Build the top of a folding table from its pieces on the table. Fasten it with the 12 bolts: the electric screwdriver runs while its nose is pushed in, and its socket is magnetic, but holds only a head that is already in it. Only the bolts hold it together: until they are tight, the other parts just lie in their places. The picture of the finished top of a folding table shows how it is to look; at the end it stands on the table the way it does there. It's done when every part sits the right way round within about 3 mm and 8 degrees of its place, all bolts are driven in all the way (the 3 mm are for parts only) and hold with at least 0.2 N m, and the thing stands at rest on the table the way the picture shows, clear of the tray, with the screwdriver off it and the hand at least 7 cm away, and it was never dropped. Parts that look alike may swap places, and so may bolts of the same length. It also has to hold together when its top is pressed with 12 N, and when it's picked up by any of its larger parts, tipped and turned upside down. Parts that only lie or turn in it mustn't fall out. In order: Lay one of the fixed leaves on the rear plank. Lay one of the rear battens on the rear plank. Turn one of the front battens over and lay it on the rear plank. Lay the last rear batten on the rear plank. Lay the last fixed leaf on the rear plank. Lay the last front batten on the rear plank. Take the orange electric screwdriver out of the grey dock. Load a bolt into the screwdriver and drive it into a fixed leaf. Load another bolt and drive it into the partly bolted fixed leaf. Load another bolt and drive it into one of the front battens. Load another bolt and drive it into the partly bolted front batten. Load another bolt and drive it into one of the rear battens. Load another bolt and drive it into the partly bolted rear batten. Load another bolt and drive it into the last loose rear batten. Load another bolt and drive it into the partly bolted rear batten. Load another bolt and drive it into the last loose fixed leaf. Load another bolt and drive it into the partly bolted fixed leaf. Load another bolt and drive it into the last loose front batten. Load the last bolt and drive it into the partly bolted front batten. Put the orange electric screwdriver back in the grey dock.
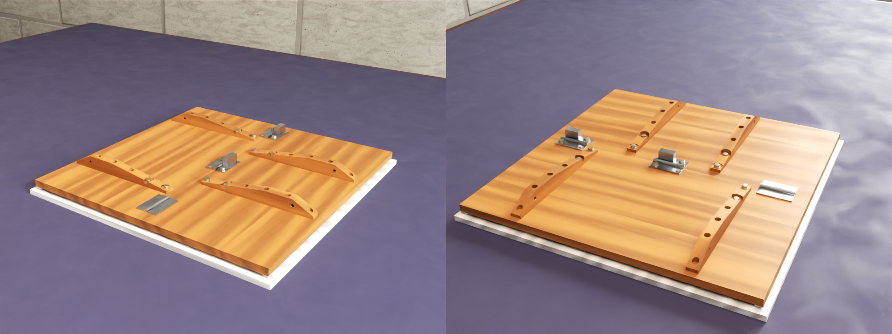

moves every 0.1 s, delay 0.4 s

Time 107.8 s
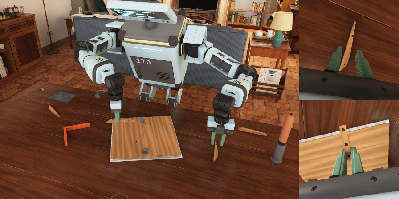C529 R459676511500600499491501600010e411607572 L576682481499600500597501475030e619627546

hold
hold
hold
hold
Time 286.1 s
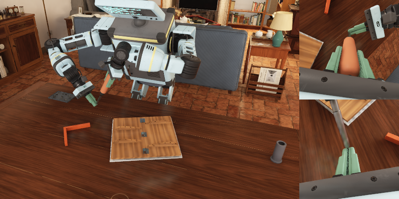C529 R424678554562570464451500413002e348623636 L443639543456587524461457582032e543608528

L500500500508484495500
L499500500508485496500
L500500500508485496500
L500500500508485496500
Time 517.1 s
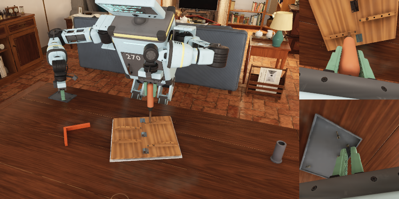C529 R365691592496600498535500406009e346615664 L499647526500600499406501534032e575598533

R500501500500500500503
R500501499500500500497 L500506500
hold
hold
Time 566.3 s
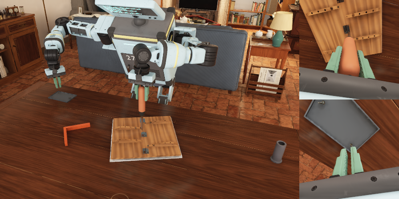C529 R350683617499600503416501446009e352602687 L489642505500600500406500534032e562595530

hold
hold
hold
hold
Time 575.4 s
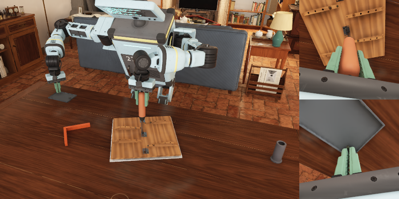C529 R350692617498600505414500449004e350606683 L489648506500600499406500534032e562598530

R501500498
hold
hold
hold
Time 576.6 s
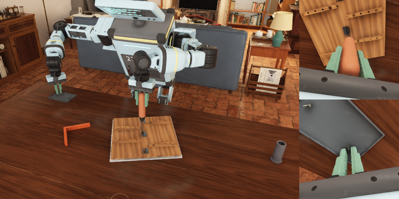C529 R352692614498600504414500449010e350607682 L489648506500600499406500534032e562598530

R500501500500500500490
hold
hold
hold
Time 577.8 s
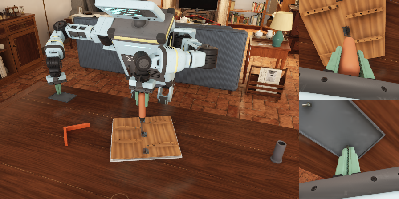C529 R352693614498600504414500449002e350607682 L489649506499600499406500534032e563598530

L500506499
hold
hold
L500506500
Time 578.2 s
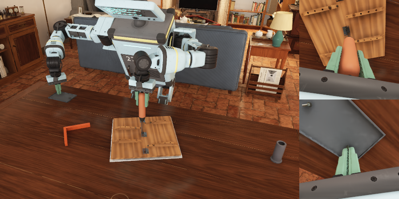C529 R352693614498600504414500449002e350607682 L489649506500600499406500534032e562598530

hold
hold
hold
hold
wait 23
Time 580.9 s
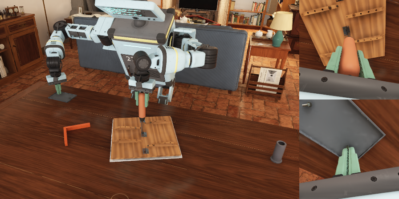C529 R352693614498600504414500449002e350607682 L489649505500600499406500534032e562598530

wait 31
R500499499 L500505500
R500496499 L500502500
R502492497 L500497500
R505488495499499499500 L500491500
R513487489497497496500 L497486502500503501500
R523489482496496493500 L492479507501506503500
R531492475495494491500 L486482512502510505500
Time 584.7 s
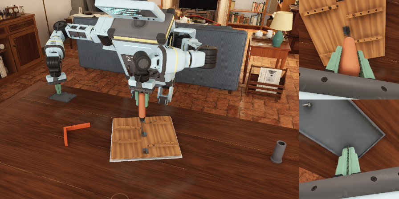C529 R352691614498600504414500449002e350607682 L489648505500600499406500534032e562598530

R536495470493492489500 L480486516503515506500
R540496468491492488500 L476489519503519508500
R541496467491492488500 L474490522503520510500
R541496467491492489500 L474491522502520510500
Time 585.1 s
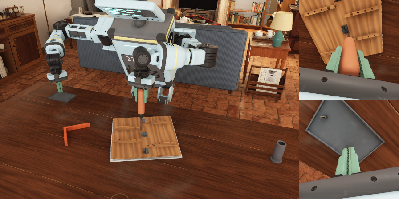C529 R359686608505600500417504445002e349608679 L486642508497600501408497540032e561596530

R541496466491492489500 L473492522501521510500e491502498
R541496466490493489500e497515474 L472493522501521511500
R540496466490493490500 L472493522500520512500
R541495466489493490500 L473493523499520512500e490505498
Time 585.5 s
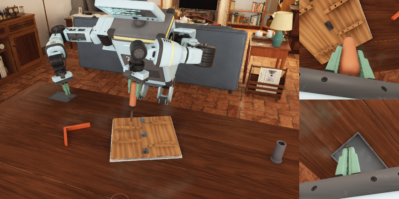C529 R374684595521597490425509435002e347613673 L477638515487599507422485561032e559596529

R541495467489493490500 L473493522498519512500
R541496467489493490500 L473495523498519512500
R541495467489493490500 L473495522498518513500
R540496469489494491500 L475499520498516511500
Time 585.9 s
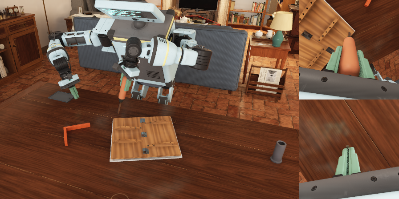C529 R395682578539590479436510424002e346622658 L464634526472595515452473583032e553599528

R536496472489495492500 L478503517498513509500
R528497478491496494500 L483506513498508506500
R519498485494498496500 L489509509499504504500
R510499492497499497500 L493508505
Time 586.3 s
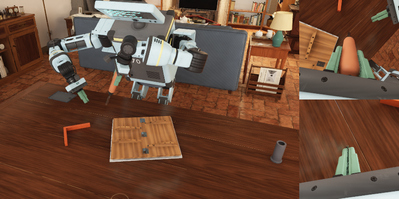C529 R411681564553580471445506417002e347629648 L453633535462590521479470593032e549602528

R504500497 L496506502
L498503501
hold
hold
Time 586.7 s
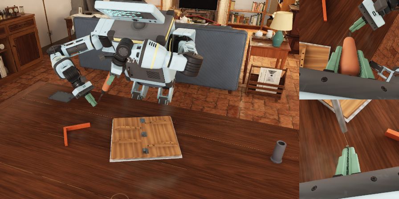C529 R423679554562570464450500413002e349635639 L446635541456587524495471596032e545606527

R499499501
hold
hold
hold
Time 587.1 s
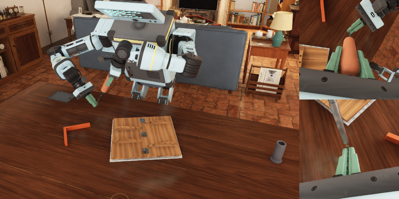C529 R424679553563569464450500413002e350636639 L444637542456587524496471596032e544607527

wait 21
L500500500
L499501500
L498502501
L498503502
L498504502
L498503501
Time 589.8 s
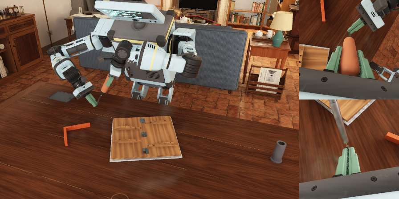C529 R424679554563569464450500413002e350636639 L444638542456587524495471596032e544607527

L499501501
L500500500503495499500
L500500500506488497500
L500500500508484496500
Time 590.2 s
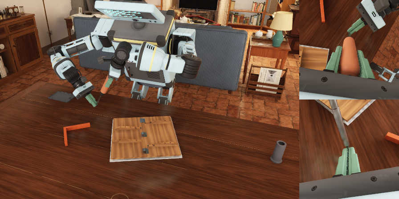C529 R424679554563569464450500413002e350636639 L443640543456587524495471596032e543609527

L500499500508484496500
R501499500 L499499500508484496500
L499499501508484496500
L499500501507484496500
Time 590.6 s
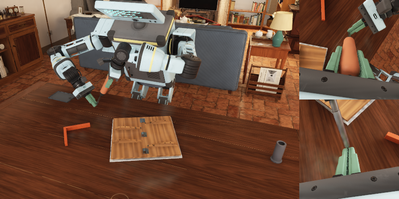C529 R424679554563569464450500413002e350636639 L443640543456586524483466592032e543608527

L500500500507485496500
L500499500508485496500
L500499500508484496500
L500499500508484496500
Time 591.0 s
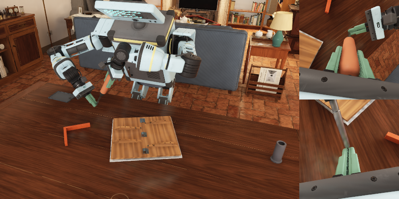C529 R424679554563569464450500413002e350636639 L443640543456587524462458582032e543607527

L500499500508484497500
L500499500508484497500
L500499500508485496500
L499499500508485496500
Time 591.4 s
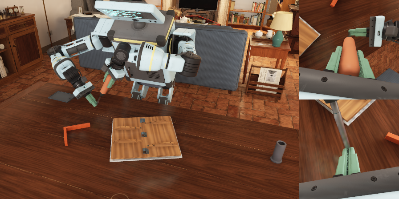C529 R424679554563569464450500413001e350636639 L443640543457587524439452563032e543606527

L500499500507485496500
L500499500505489498500
hold
hold
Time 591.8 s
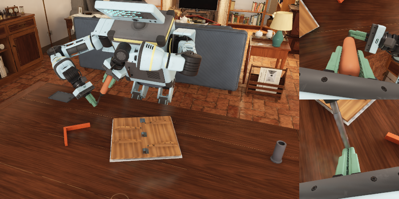C529 R424679554563569464450500413002e350636639 L443640543457587524425450543032e543605527

hold
hold
hold
hold
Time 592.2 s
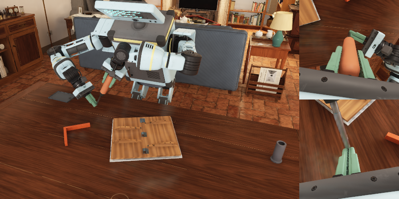C529 R424679554563569464450500413002e350636639 L443640543457587524417451527032e543604527

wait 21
R500501500500500500514
R500501500500500500508
hold
hold
hold
R499499501 L502497500
R496498503501501500500 L504494498
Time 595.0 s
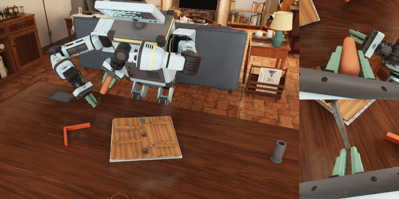C529 R424679554563569464450500413009e350636639 L443640543456587524417451527032e543604527

R491497507505504500500 L507491494500500499500e505492501
R486497511510509500500 L511491489499500498500
R481500517517516500500 L517492483498500496500
R477502522522522499500 L522495478497500494500
R473501525525528500500 L524494474496500494500
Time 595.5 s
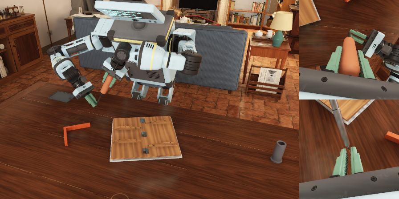C529 R423679555562570465449502414009e349634641 L444639542457587524417451527032e545603528

R472502527527531501500 L525496472496500493500
R471502527527533501500 L525497471496500493500
R470502527525534502500 L525497470496500493500
R471501527523535503500 L525498470496500493500
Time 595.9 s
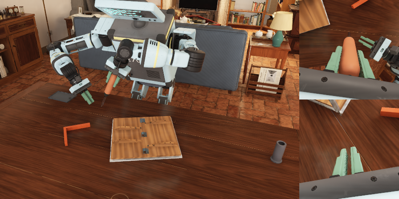C529 R414679563554578469428524435009e347628648 L452636533463591520414458529032e549600528

R471502527522537504500 L525498470496500493500
R472503527521537506500 L525498471496500493500
R471502527519537507500 L525499472495500492500
R471501527517538507500 L524500473495500492500
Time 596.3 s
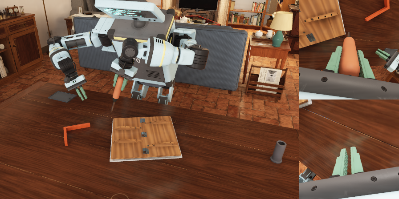C529 R401679575539590479408538491009e346622656 L463635520474595515410470531032e552597528

R471502527515538508500 L524500473496500493500
R474503525513535509500 L525501472496500493500
R478505522510531509500 L524502472496500493500
R484508516507523507500 L521504476497500494500
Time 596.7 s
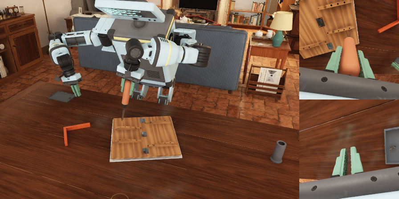C529 R389680587522597489418524552009e346618664 L474635507485599508407483533032e554595529

R490509510504514504500 L517507480497500495500
R495508505502506502500 L512510486498500496500
R499505501 L507510492499500498500
R500503500500500500500 L503508498
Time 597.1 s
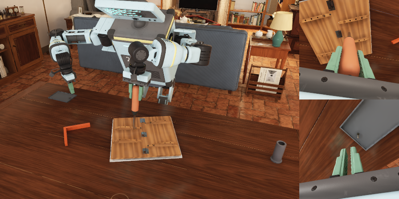C529 R378682597507600500453504588009e346616669 L484636495495600502406495534032e554594529

R500501500 L501505500
hold
hold
hold
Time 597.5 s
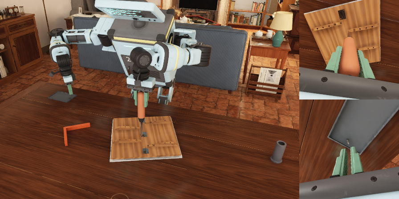C529 R377685599505600502460500592009e347616669 L489641490500600500406500534032e555596529

hold
hold
hold
hold
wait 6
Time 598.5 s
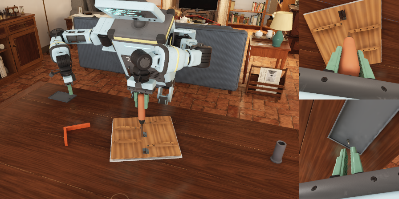C529 R377685599505600502460500592009e347616669 L489642490500600500406500534032e555596529

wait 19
L500501500
L500503500
L500504500
L500504500
L500504500
L500503500
L500502500
L500502500
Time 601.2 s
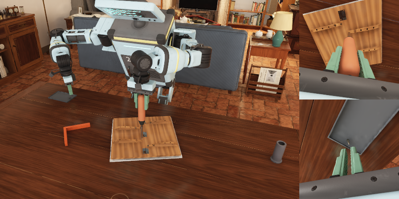C529 R377685599505600502460500592009e347616669 L489643490500600500406500534032e555597529

hold
hold
hold
hold
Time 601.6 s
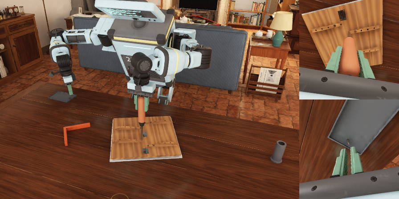C529 R377685599505600502460500592009e347616669 L489645490500600500406500534032e555598529

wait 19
R500501500 L500501500
R500503500 L500503501
R499507500500501500500 L500505501
R499510501 L500506500
R499510500 L500507500
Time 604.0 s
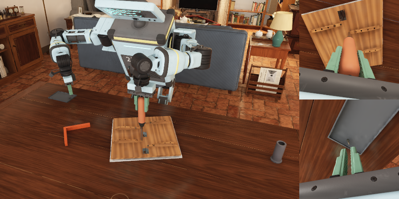C529 R376685599505600502460500592009e346616669 L489645490500600500406500534032e555598529

R499509499 L500508500
R500508500
R500507500
R500504499 L500506500
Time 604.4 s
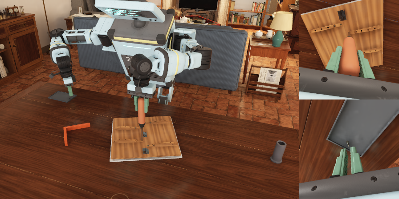C529 R376688599505600502461500592009e347617669 L489647490500600499406500534032e555599528

R500502499
R500501500500501500503
R500501500500501500503
R500501499500500500495 L500506499
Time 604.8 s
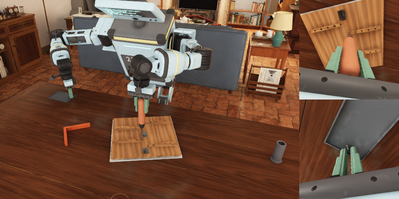C529 R376691599505600502461500592009e346618668 L489647490500600499406500534032e555599528

hold
L500506500
R498501500 L500506500
R496501501
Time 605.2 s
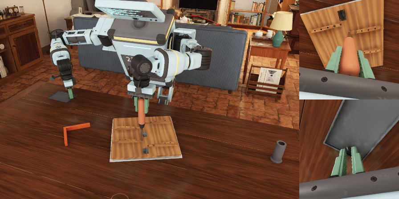C529 R376692599505600502462500593011e347618668 L489647490500600499406500534032e555599528

R493501503
R491501504
R492501504
R494500503500500500506 L500506500
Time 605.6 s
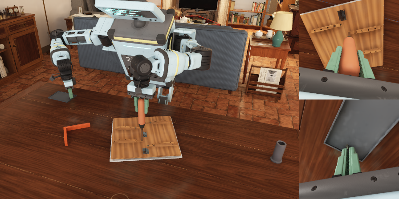C529 R376692599505600502462500592004e347617669 L489647490500600499406500534032e555599528

hold
hold
hold
hold
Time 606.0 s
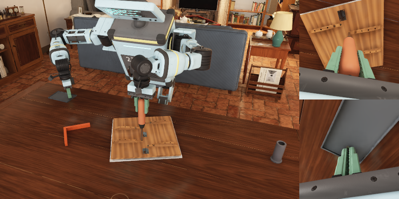C529 R373692601505600502462500592004e347616671 L489648490500600499406500534032e555599528

L500506500
R502500500
R502501500
R502502500
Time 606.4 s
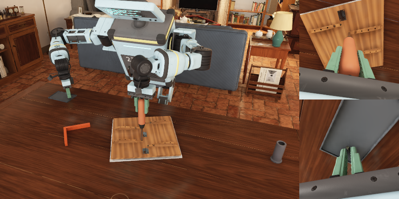C529 R372692601505600502462500592009e347616671 L489648490500600499406500534032e555599528

R501502500
R500502500
hold
R500501500500500500491 L500506500
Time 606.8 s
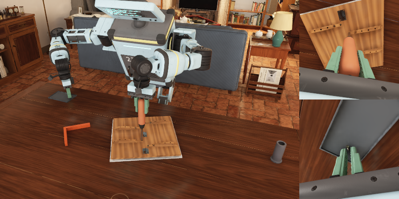C529 R373692601505600502462500592009e347616671 L489648490500600499406500534032e555599528

hold
hold
hold
hold
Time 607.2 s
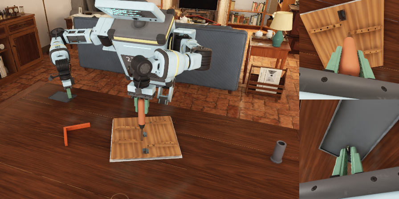C529 R373693601505600502462500592009e347616671 L489648490500600499406500534032e555600528

hold
L500506500
hold
hold
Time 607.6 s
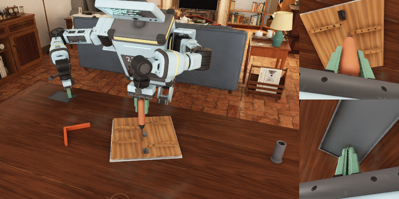C529 R373693602505600502462500592002e347616671 L489648490500600499406500534032e555600528

hold
L500506500
hold
hold
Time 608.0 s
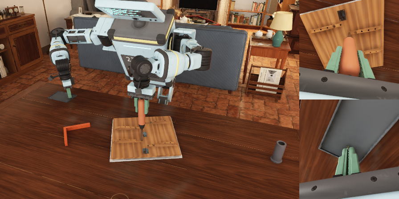C529 R373693602505600502462500592002e347616671 L489648490500600499406500533032e556600528

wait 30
R500500499 L500505500
R500498500 L499503500
R500494499500499500500 L499498500
R502490498500498500500 L500492500
